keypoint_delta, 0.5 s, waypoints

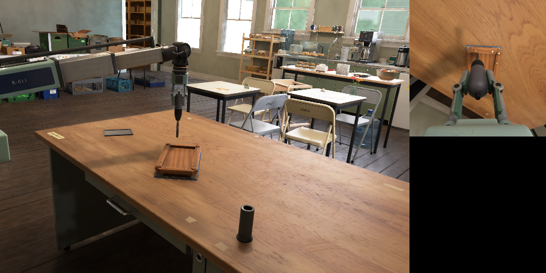R -98 333 1516, 0 100 0, 100 0 5, 34. Base. Camera 578, 2 31 95, 100 -6 0

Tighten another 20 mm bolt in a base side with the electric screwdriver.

R567488500509499500490499499
